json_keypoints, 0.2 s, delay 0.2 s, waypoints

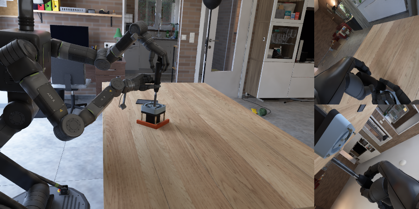R 616 -34 231, 97 -24 6, 24 97 2, 16, tips 16 30 124, 24 61 125, 7 63 124, -10 43 56, -22 42 51. L 613 -38 309, 7 3 -100, -87 49 -5, 26, tips 16 -24 124, 24 -63 125, 7 -67 125, -10 -43 56, -22 -42 51. Base. Camera 339 -1270 536, 21 93 -31, 98 -20 5
{"right": {"points": [499.8, -4.7, 223.4, 611.6, -51.5, 230.6, 620.4, -16.2, 231.2], "thumb": [15.5, 30.5, 123.6], "index": [23.9, 60.6, 124.5], "middle": [6.7, 63.0, 124.2], "ring": [-10.1, 42.7, 55.8], "little": [-21.7, 41.6, 51.0]}, "left": {"points": [604.3, -41.7, 429.1, 593.2, -26.6, 308.3, 633.1, -49.1, 310.6], "thumb": [16.2, -24.2, 124.0], "index": [24.0, -63.0, 125.1], "middle": [7.4, -67.1, 124.9], "ring": [-9.8, -43.1, 56.1], "little": [-21.9, -41.8, 50.9]}, "base": [0.0, 0.0, 0.000]}

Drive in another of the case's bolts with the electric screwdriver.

{"right": {"points": [497.7, -5.4, 231.2, 611.5, -44.5, 237.1, 616.6, -23.4, 237.6], "thumb": [17.5, 48.5, 117.6], "index": [21.9, 49.7, 120.6], "middle": [5.7, 50.3, 118.2], "ring": [-10.6, 42.5, 55.9], "little": [-21.3, 41.5, 51.0]}, "left": {"points": [603.8, -43.6, 436.3, 600.9, -31.2, 316.0, 627.1, -46.2, 317.7], "thumb": [13.8, -49.1, 116.0], "index": [22.8, -56.9, 123.1], "middle": [6.4, -53.1, 118.9], "ring": [-9.9, -42.8, 55.6], "little": [-21.6, -41.8, 50.9]}, "base": [0.1, -0.7, 0.000]}
